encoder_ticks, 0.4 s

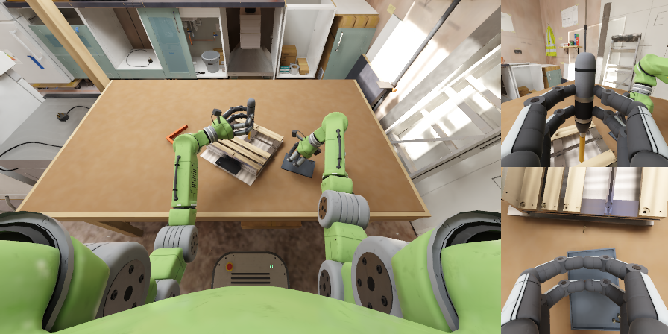R joints 12 -4 76 25 66 -120 58, 557 -188 804, 7 41 -91, 91 -41 -12, 0, tips 18 -7 128, 18 5 128, -18 7 128, -18 -7 128. L joints 2 -13 51 70 98 -69 40, 621 7 1002, 57 -82 1, -82 -57 0, 21, tips 18 19 145, 18 -18 145, -18 -19 146, -18 19 145. Torso joints 631. Base. Head 0 58. Camera 103 0 1463, 53 0 -85, 0 -100 0
2179,2006,2913,2328,2797,681,2711,0,18,-7,128,18,5,128,-18,7,128,-18,-7,128,2073,1900,2631,2839,3164,1263,2499,21,18,19,145,18,-18,145,-18,-19,146,-18,19,145,631,0,0,2048,2048,2707

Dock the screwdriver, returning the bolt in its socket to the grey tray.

2121,2018,2956,2251,2592,745,3154,0,18,-3,126,18,-1,124,-18,-1,124,-18,1,123,2073,1899,2631,2840,3164,1263,2500,6,19,-9,130,18,23,121,-18,25,118,-18,-25,117,631,0,0,2048,2048,2707
